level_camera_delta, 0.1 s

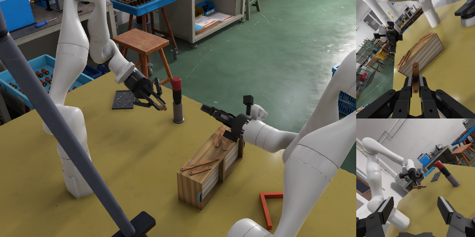R 78 701 974, -74 0 67, 47 71 52, 85. L -100 747 1100, 68 38 -63, -70 61 -38, 12. Camera 945, -2 60 80, 100 4 0

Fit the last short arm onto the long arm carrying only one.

R500500500 L544485471491500487496
